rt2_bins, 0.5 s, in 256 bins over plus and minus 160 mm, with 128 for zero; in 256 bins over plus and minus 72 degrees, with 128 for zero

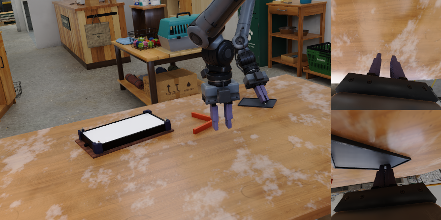R 19 -236 21, -20 68 -70, -96 -27 0, 6. L 284 288 152, 0 1 -100, -99 -12 0, 28. Base. Camera 438 1294 583, 0 -94 -35, -99 3 -10

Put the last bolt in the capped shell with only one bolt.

0 128 129 157 128 128 128 240 128 128 128 128 128 128 180 128 128 128
